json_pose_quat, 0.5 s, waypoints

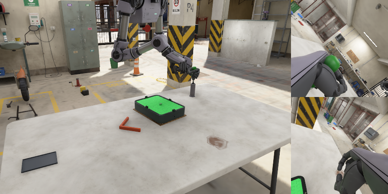R 399 -269 311, 9 2 -100, 98 17 9, 1, tips 16 35 108, 22 58 110, 5 44 74, -11 40 66, -27 38 60. L 364 154 217, 13 -99 1, -99 -13 -2, 0, tips 15 -21 123, 19 -27 114, 5 -43 76, -11 -39 74, -26 -36 72. Base. Camera 800 -1412 641, -45 82 -37, 88 48 -1
{"right": {"position": [0.399, -0.269, 0.311], "rotation": [0.027, 0.642, 0.766, 0.036], "gripper": 0.001, "thumb": [0.016, 0.035, 0.108], "index": [0.022, 0.058, 0.110], "middle": [0.005, 0.044, 0.074], "ring": [-0.011, 0.040, 0.066], "little": [-0.027, 0.038, 0.060]}, "left": {"position": [0.364, 0.154, 0.217], "rotation": [0.464, 0.526, -0.469, 0.537], "gripper": 0.000, "thumb": [0.015, -0.021, 0.123], "index": [0.019, -0.027, 0.114], "middle": [0.005, -0.043, 0.076], "ring": [-0.011, -0.039, 0.074], "little": [-0.026, -0.036, 0.072]}, "base": [0.000, 0.000, 0.000]}

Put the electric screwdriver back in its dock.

{"right": {"rotation": [0.027, 0.641, 0.766, 0.037], "thumb": [0.016, 0.036, 0.108], "ring": [-0.011, 0.040, 0.065], "little": [-0.027, 0.037, 0.059]}, "left": {"position": [0.364, 0.153, 0.185], "rotation": [0.464, 0.525, -0.474, 0.533], "thumb": [0.018, -0.041, 0.119], "index": [0.018, -0.013, 0.101], "middle": [0.005, -0.042, 0.073], "ring": [-0.011, -0.041, 0.066], "little": [-0.027, -0.037, 0.059]}}
